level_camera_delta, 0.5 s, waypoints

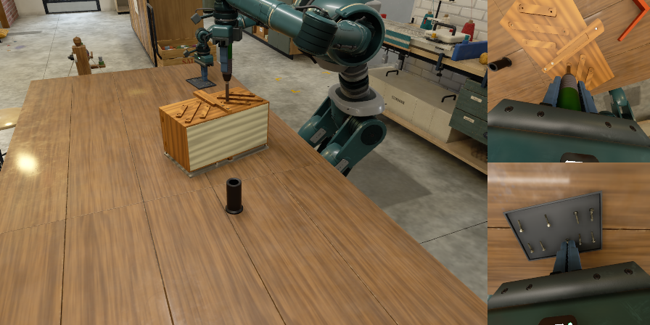R -194 598 1742, -1 100 0, -58 0 82, 2. L -51 325 1061, -1 100 -1, 24 1 97, 31. Base. Camera 1373, 0 53 85, 100 0 0

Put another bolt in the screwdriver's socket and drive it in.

R509460473496497500498 L500477503501500499470
